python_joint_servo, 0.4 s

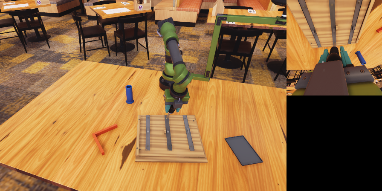R joints 7 37 32 79 -55 107 -31, 417 76 160, -28 -16 -95, 40 -92 4, 39. Camera 1059 164 720, -75 -26 -60, -31 95 -2
arm.servo_j([0.128, 0.641, 0.552, 1.382, -0.958, 1.865, -0.539])
arm.gripper.move(0.039)

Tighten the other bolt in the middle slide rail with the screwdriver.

arm.servo_j([-0.024, 0.847, 0.441, 1.095, -1.148, 2.194, -0.745])
arm.gripper.move(0.029)
